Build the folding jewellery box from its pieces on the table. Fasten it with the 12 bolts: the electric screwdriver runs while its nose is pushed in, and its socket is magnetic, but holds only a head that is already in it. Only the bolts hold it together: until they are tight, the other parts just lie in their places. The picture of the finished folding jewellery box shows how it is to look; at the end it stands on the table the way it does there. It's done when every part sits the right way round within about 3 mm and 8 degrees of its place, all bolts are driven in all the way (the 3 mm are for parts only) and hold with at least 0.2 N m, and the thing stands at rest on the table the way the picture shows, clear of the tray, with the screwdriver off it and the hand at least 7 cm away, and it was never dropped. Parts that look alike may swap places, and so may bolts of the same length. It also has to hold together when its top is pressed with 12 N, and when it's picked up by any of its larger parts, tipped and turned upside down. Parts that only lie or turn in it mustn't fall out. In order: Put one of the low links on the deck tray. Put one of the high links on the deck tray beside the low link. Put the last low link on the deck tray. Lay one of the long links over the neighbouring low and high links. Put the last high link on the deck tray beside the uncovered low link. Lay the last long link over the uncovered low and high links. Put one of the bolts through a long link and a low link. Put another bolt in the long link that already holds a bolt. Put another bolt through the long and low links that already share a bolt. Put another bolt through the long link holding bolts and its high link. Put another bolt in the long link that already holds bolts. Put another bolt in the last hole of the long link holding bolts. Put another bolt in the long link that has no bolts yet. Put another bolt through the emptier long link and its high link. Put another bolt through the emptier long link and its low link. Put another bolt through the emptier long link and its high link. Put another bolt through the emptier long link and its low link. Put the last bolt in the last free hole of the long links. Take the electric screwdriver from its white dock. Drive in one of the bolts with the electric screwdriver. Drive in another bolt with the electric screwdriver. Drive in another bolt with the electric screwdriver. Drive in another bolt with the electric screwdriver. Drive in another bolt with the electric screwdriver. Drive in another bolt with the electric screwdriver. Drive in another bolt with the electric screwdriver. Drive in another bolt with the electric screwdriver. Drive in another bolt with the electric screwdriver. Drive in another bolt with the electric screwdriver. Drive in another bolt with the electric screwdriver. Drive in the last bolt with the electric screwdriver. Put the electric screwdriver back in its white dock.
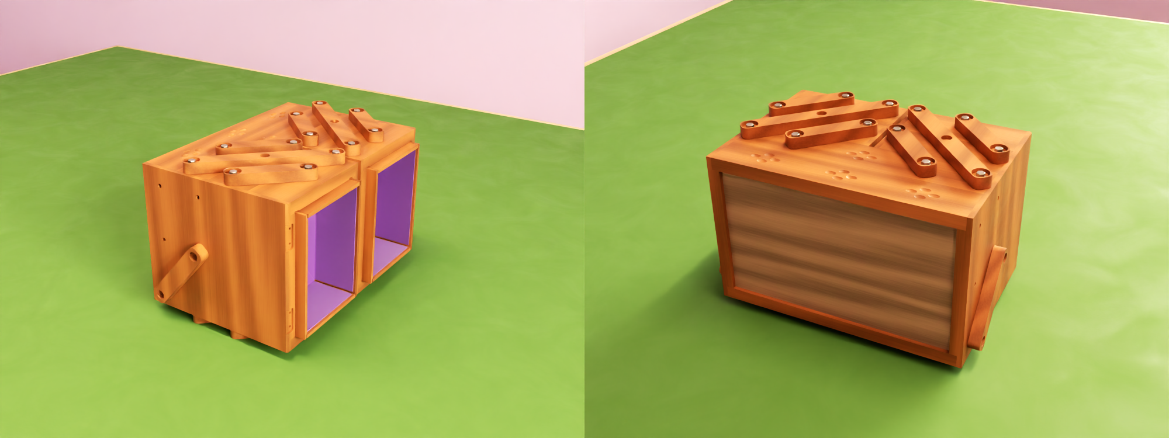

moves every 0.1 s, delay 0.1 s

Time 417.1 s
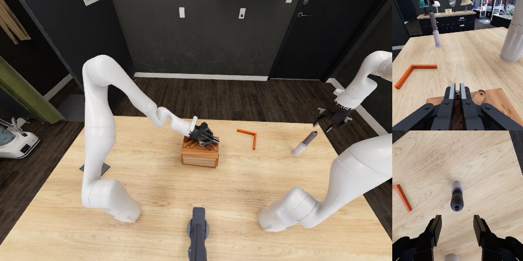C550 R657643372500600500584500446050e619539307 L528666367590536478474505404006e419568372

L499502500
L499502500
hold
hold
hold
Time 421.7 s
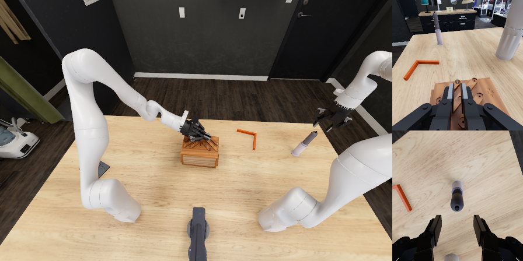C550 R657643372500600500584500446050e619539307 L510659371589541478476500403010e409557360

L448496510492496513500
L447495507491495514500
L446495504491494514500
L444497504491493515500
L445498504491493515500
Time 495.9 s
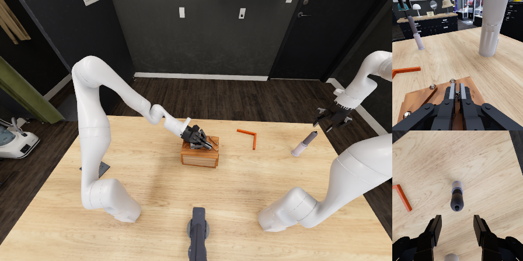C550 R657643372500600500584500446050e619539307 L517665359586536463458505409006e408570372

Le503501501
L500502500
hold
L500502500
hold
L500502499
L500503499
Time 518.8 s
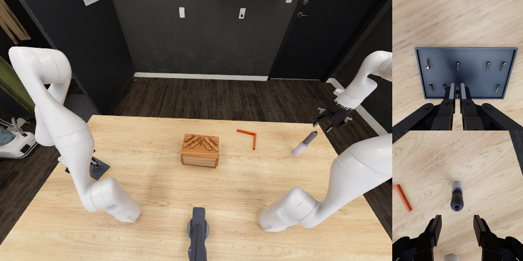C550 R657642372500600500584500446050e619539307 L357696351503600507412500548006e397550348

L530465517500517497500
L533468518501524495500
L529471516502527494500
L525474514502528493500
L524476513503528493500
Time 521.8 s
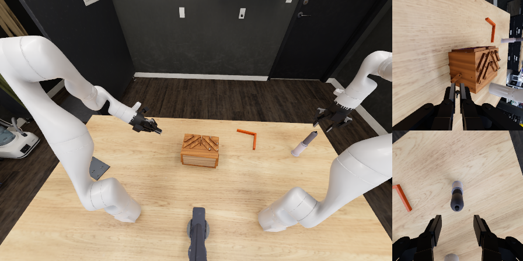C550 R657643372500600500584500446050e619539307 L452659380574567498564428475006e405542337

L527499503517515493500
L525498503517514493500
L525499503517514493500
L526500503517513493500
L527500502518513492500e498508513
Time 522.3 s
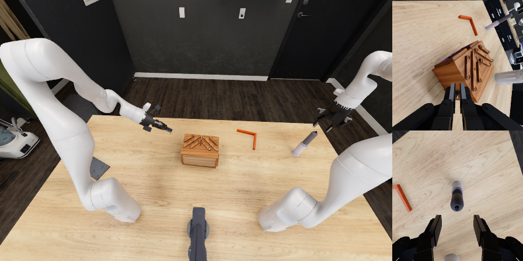C550 R657643372500600500584500446050e619539307 L467659382582558496544435438006e402546343

L527499501518512493500
L526499501517511493500
L526499501517511493500
L525500500517511493500
L525500499517510493500
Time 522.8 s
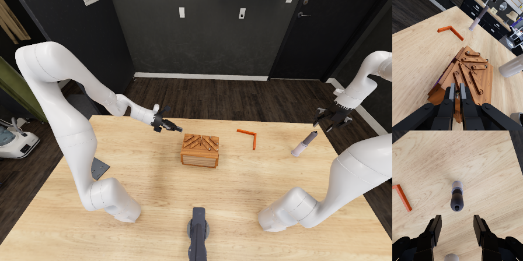C550 R657643372500600500584500446050e619539307 L481659382587548495520455413006e401551350

L525500498517509493500
L527499497517509494500
L529499497517508494500
L533499496516507494500
L537501495513506495500
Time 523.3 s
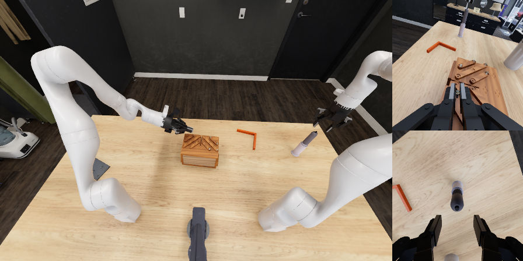C550 R657643372500600500584500446050e619539307 L496659381592539494501483402006e400557358

L538503495510504496500
L530508497506502498500
L519511498
L509510499
L503507499
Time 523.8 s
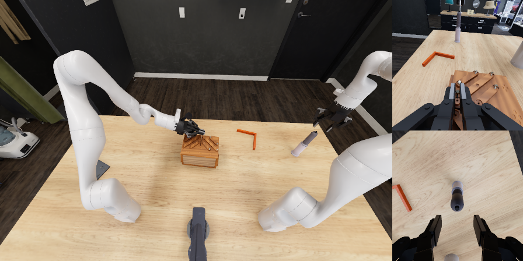C550 R657643372500600500584500446050e619539307 L510663379593537493496493400006e405563365

L499503500
L499501500
hold
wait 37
L500501500
L499503500
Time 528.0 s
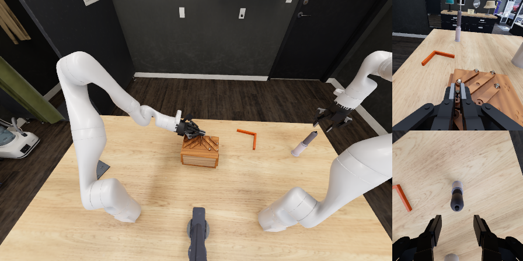C550 R657643372500600500584500446050e619539307 L509663379593537494496493400006e405563366

L499505500
L499504500
L500503500
L501502500
L501502500
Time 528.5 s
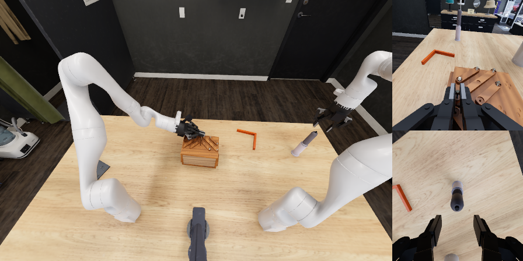C550 R657643372500600500584500446050e619539307 L509665379593537494497492400006e405565367

L501501499
L501501499
L501502500
hold
L500502500
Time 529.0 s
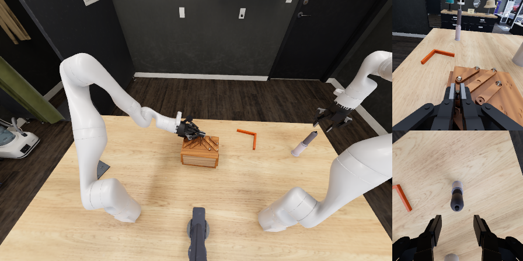C550 R657643372500600500584500446050e619539307 L510666379593537494496492400006e405566368

L500501500
L500501500
hold
hold
hold
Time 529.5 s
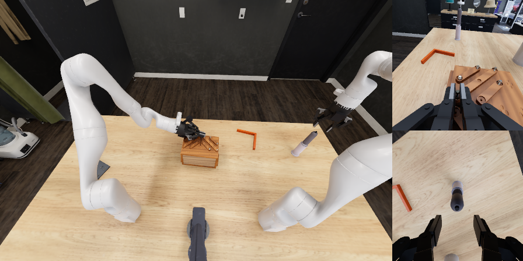C550 R657643372500600500584500446050e619539307 L510667379593537494496492400006e405566368

hold
hold
hold
L500500500500500500504
hold
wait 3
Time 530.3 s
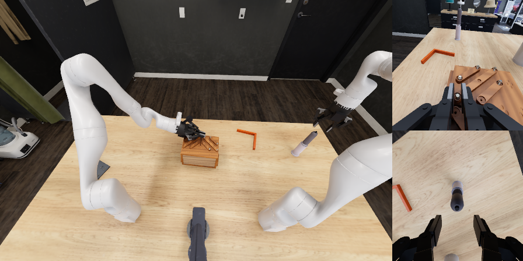C550 R657643372500600500584500446050e619539307 L510667379593537494496492400010e405566368

hold
hold
hold
hold
hold
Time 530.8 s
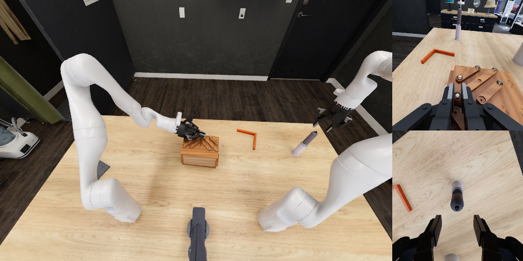C550 R657643372500600500584500446050e619539307 L510667379593537494496492400010e405566368

hold
hold
hold
hold
hold
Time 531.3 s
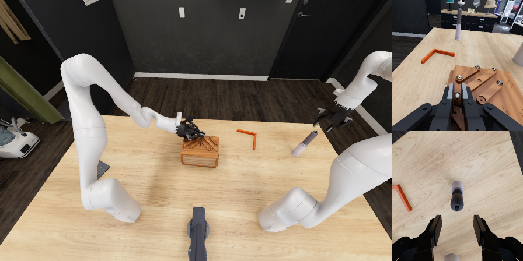C550 R657643372500600500584500446050e619539307 L510667379593537494496492400010e405566368

hold
hold
hold
hold
hold
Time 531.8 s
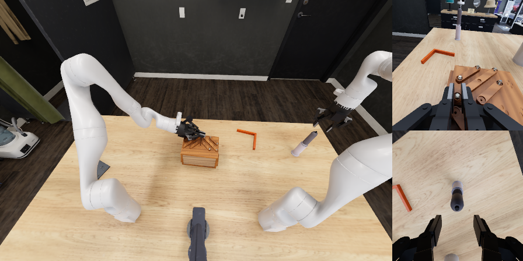C550 R657643372500600500584500446050e619539307 L510667379593537494496492400010e405566368

hold
hold
hold
hold
hold
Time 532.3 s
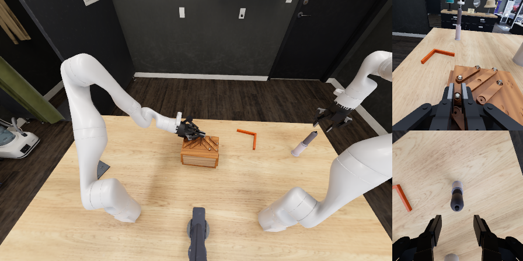C550 R657643372500600500584500446050e619539307 L510667379593537494496492400010e405566368

hold
L499496500
L496490501
L484486503498499500500
L471486505496498501500
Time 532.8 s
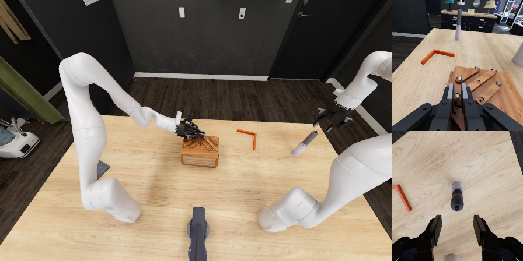C550 R657643372500600500584500446050e619539307 L508664379593537494497492400010e403563365

L463491505492496503500
L463497504487495505500
L466501503484493505500
L471502503483492506500
L474503502483492506500
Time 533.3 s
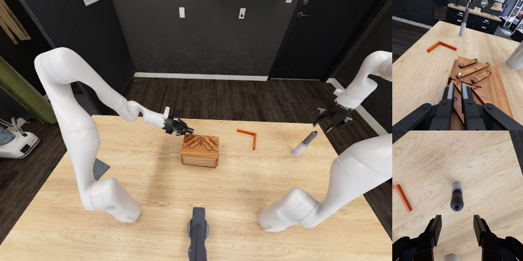C550 R657643372500600500584500446050e619539307 L490661382591542495508472404010e399555356

L475503502483491507500
L476503501482490507500
L477501500482490507500
L477502501482489507500
L477501501483488507500
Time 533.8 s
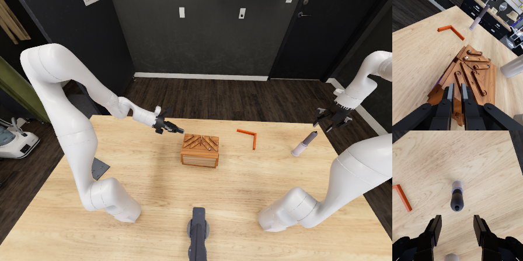C550 R657643372500600500584500446050e619539307 L477662382586551496529446421010e401550349

L477501500483488506500
L476501499483488506500
L476502498483487507500
L476500497483487507500
L475500496483486507500
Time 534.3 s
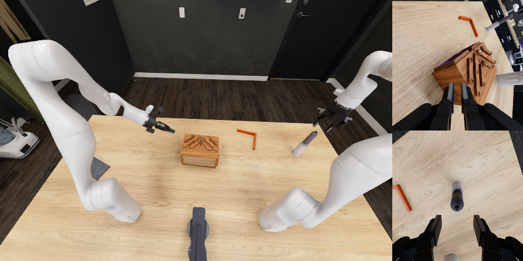C550 R657643372500600500584500446050e619539307 L464663382580560498552430451010e403546343

L473500498483485507500
L474501497483485507500
L475501497484485507500
L475501496484484507500
L473501495484483507500
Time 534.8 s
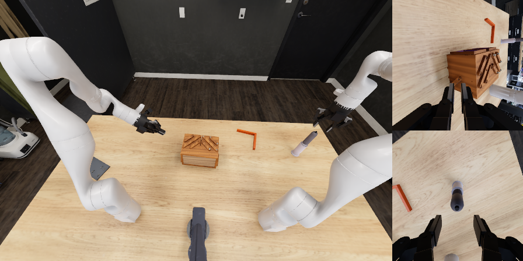C550 R657643372500600500584500446050e619539307 L451663380572569499569428491010e406542338

L473502495484483507500
L474502495484483507500
L475502495485482507500
L474501495485481507500
L473500494486480507500
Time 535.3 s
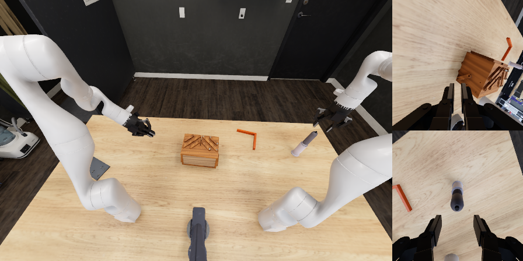C550 R657643372500600500584500446050e619539307 L437664377563578501573440534010e408540333

L471500495486480507500
L471501494486479507500
L471502494486478507500
L472502493487478507500
L472503493487478507500
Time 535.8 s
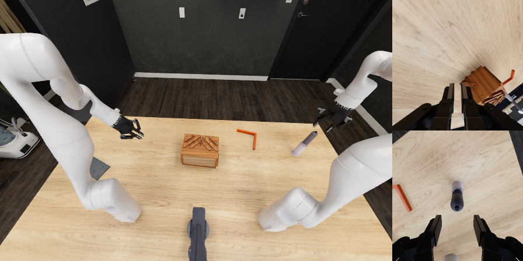C550 R657643372500600500584500446050e619539307 L421664374553585503557463573010e411538330

L471503493487477508500
L471505493488476508500
L471506493489475507500
L472507492489474507500
L471508492490474507500e507501504
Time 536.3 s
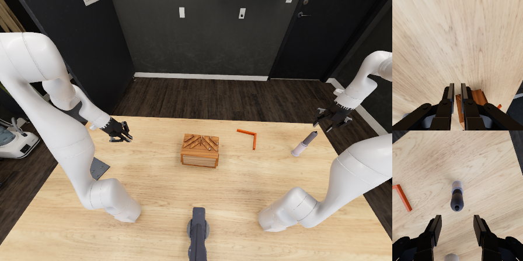C550 R657643372500600500584500446050e619539307 L406667371540592504521487597010e413537329

L471509493491475507500
L470509492491474507500
L471509490492474507500
L472511488493473507500
L474513488494473507500
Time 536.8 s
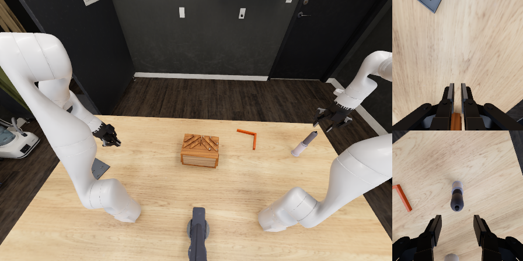C550 R657643372500600500584500446050e619539307 L390671366526596505473502596010e414538332

L476515487494473507500
L477517487495473507500
L478519486496473506500
L477520486497473506500
L473521484498473507500
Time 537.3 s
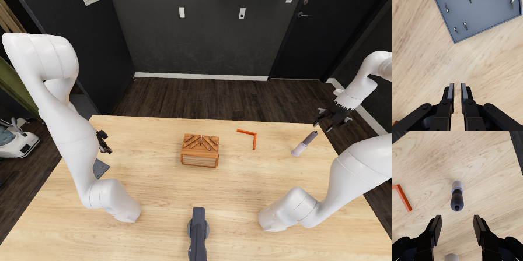C550 R657643372500600500584500446050e619539307 L377680359513599506429505571010e414541338

L469523482498475506500
L470523483499481505500
L475523486500489503500
L484519491
L492515495
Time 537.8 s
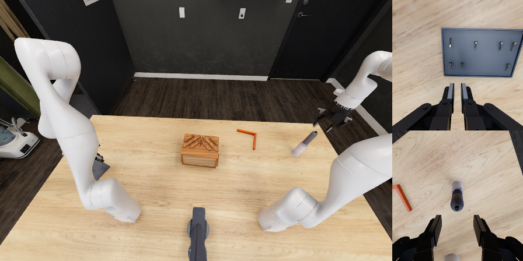C550 R657643372500600500584500446050e619539307 L363692351503600506409500542010e403548347

L498509499
hold
hold
L500499500500500500500
hold
hold
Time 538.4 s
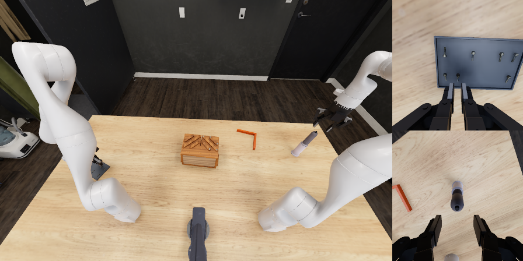C550 R657643372500600500584500446050e619539307 L362696350503600506410500543010e401549348

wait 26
L499501498
L497504495500502500500
L496507492500503500500
L496510491
L498510494500501500500
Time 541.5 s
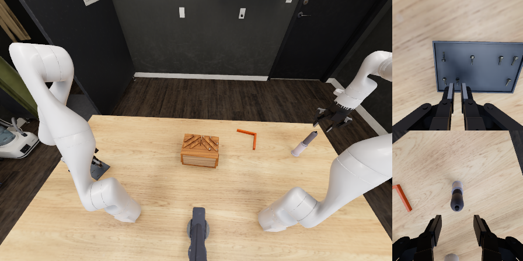C550 R657643372500600500584500446050e619539307 L361698348503600506411500545010e397550348

L500509497500501500500
L500507499
L500507499
L499506499
L499504499
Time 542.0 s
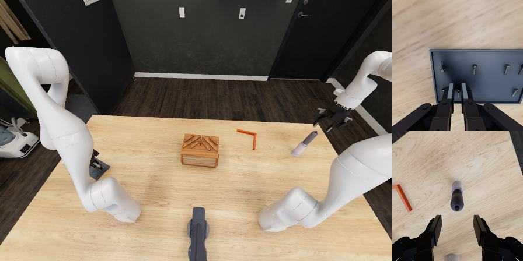C550 R656643372500600500584500446050e619539307 L360702346503600506411500546010e393552349

L500503500500500500495
L500503500500500500495
L500503500500500500495
hold
hold
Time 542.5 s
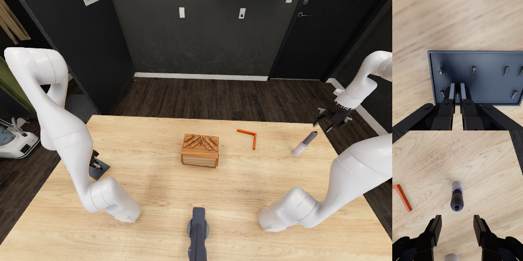C550 R656643372500600500584500446050e619539307 L360702347502600506411499546006e392552349

hold
hold
hold
hold
hold
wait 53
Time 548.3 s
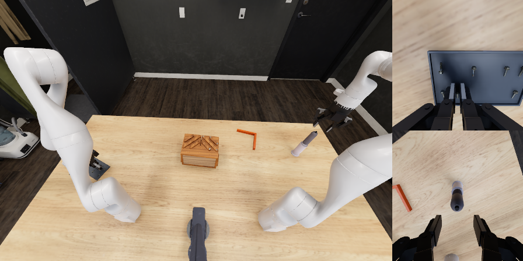C550 R656643372500600500584500446050e619539307 L360702347502600506411499546006e392552349

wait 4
L501499499
L501492499
L506480504500503500500
L513468511500506499500
L523464517500512497500
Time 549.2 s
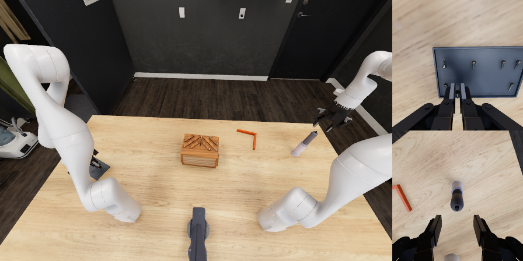C550 R657642372500600500584500446050e619539307 L363694348503600506413500550006e400548345

L528463521500520496500
L529468520500526495500
L525474517500528494500
L522479514501529493500
L521480514502529493500
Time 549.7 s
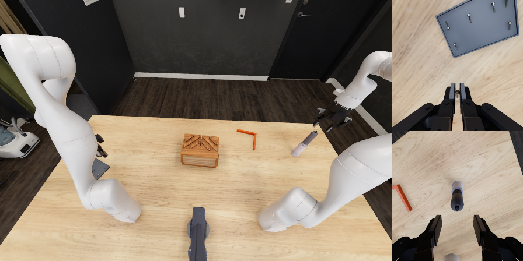C550 R657643372500600500584500446050e619539307 L376679357514599504443505582006e412540336

L522481513503528493500
L524482514504528493500
L525484513505528492500
L525484512505527492500
L526485511506527492500
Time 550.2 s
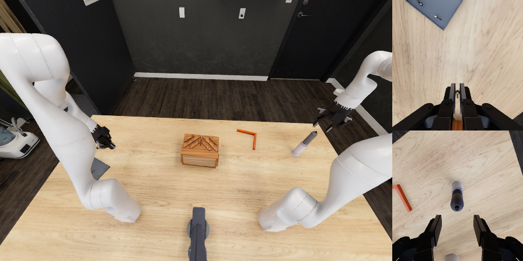C550 R657643372500600500584500446050e619539307 L389669364528596500492503600006e412538331

L528487512507527492500
L529490511507526492500
L528490510508526492500
L528491508509526491500
L528491507510526491500
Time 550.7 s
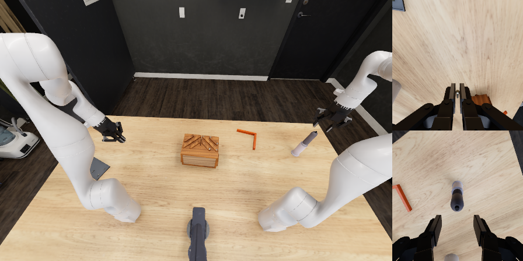C550 R657643372500600500584500446050e619539307 L404663370540592496539486591006e411538330

L530492507510525491500
L530493508511524490500
L530495508512524490500
L530497507512524490500
L532498508513524490500
